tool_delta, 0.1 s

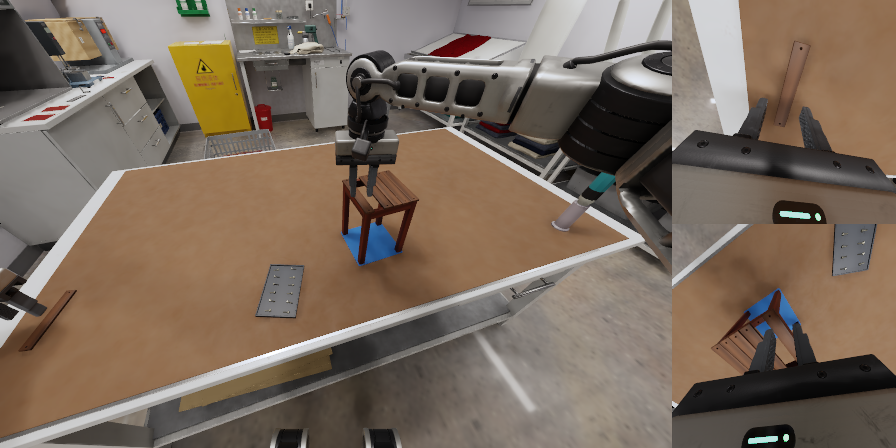R 55 285 400, 0 100 0, -100 0 -3, 25. L -677 473 216, 1 100 0, 99 -1 14, 46. Base. Head 0 44. Camera 528, 0 70 72, 100 0 0

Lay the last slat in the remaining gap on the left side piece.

R500500500 L507503529500500501500
